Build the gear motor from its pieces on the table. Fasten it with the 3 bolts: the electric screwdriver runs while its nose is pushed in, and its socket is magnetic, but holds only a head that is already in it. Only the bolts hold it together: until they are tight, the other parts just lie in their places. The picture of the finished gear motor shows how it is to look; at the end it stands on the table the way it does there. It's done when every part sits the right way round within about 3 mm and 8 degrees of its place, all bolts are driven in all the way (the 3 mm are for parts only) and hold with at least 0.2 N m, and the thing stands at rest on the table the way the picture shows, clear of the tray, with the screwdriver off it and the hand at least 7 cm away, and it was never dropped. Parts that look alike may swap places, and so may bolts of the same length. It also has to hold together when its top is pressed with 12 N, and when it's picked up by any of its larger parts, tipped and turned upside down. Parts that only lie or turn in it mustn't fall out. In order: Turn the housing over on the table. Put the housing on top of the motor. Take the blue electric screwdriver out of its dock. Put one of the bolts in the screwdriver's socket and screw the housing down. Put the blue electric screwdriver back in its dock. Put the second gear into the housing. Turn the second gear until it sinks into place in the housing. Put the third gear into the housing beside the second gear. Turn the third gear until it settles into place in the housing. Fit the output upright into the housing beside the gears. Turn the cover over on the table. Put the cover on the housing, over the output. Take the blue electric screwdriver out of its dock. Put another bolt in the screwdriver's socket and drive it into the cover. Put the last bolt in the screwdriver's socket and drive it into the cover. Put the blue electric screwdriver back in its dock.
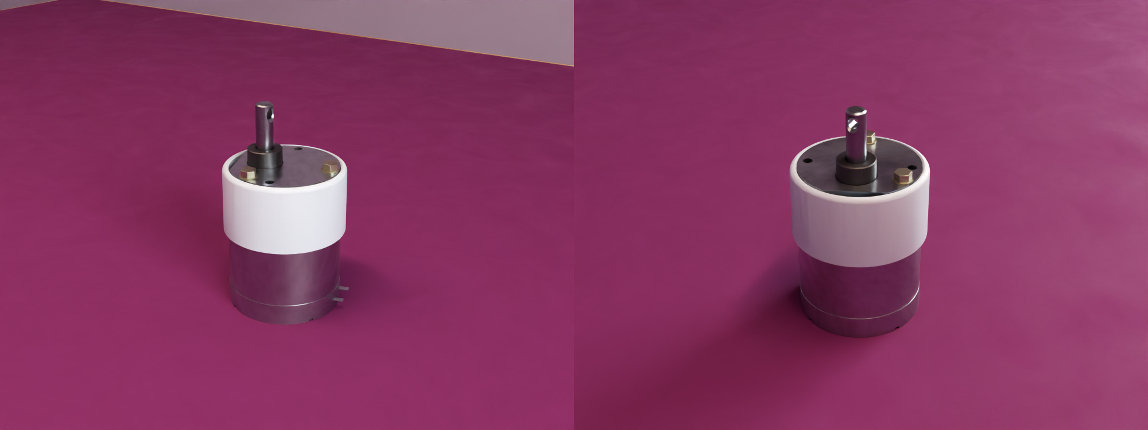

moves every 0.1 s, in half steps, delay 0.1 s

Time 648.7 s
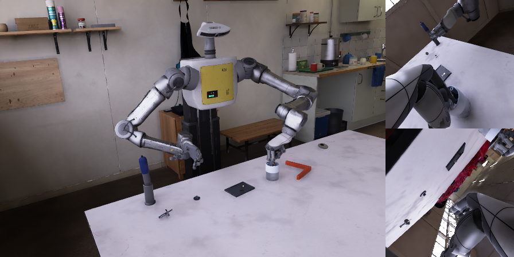C517 R481635560453503412588511454104t509490633i525609636m506612635r489613632e401616641 L586647574499600499595501531000t523452587i519450634m507453580r489457571e650589656

L500494503i500498501
L501488502
L503478500i500499500
L502474496
L504472489e497478484
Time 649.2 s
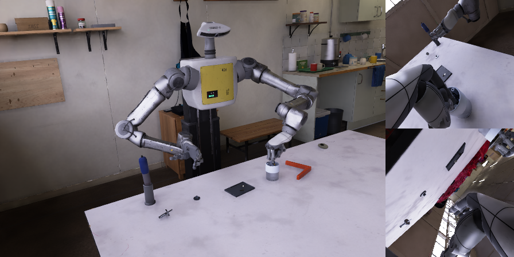C517 R481635560453503412588511454104t509490633i525609636m506612635r489613632e401616641 L586645574499600499595501531000t523452587i519449634m507453580r489457571e651588655

L506476482
L506480482i500498501
L506488488
L503492495
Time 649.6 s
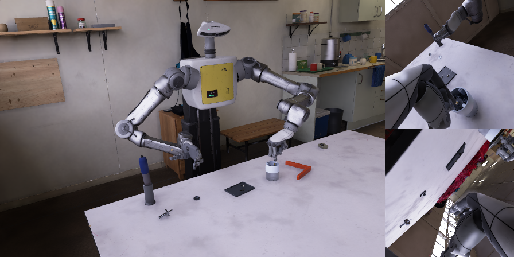C517 R481635560453503412588511454104t509490633i525609636m506612635r489613632e402615641 L587641570499600499595501531000t522453587i519450634m507453580r489457571e650585653

hold
hold
hold
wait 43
L497498500
